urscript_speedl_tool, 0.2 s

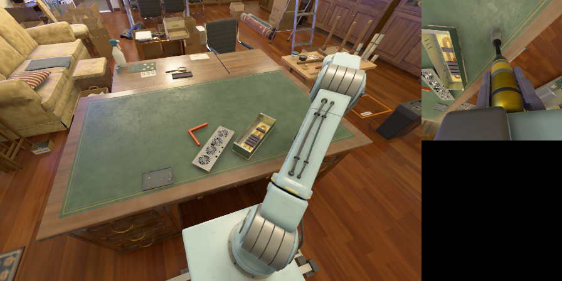R 487 510 651, 0 100 -1, 93 0 -37, 33. Base. Camera 1524, 0 76 65, 100 0 0

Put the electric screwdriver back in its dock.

speedl(in_tool([0.017, -0.004, 0.157, 0.00, 0.00, 0.00]), a=5)
rq_move(255)
set_base([0.000, 0.000, 0.00])
